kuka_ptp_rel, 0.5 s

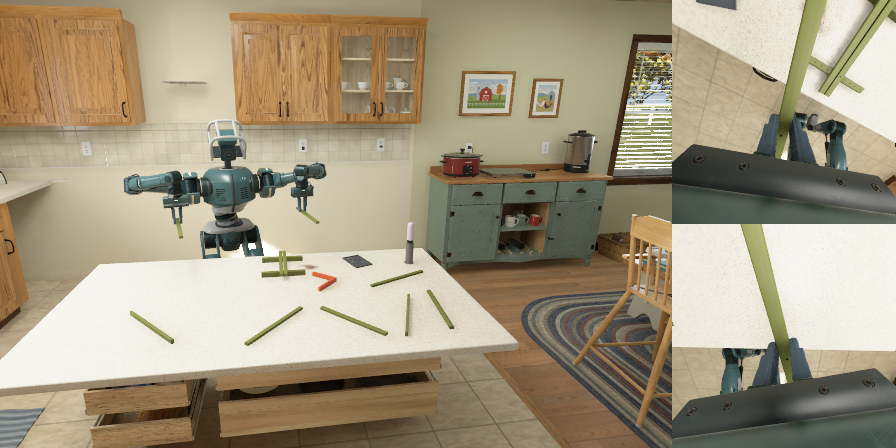R joints 114 62 -97 103 -75 102 -138, 431 -311 1013, 0 0 -100, 0 -100 0, 17. L joints 118 62 -103 103 -74 99 -138, 430 311 1007, -1 0 -100, 0 -100 0, 17. Torso joints 315. Base. Camera 2479 -364 1568, -88 37 -29, 39 92 0

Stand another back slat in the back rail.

R: PTP_REL {A1 -1.19, A2 -2.56, A3 0.12, A4 0.66, A5 0.14, A6 -1.55, A7 3.54}
R: GRIP(0.1)
L: PTP_REL {A1 -0.02, A2 0.02, A3 -0.01, A4 -0.04, A5 -0.01, A6 -0.01, A7 -0.06}
L: GRIP(0.0)
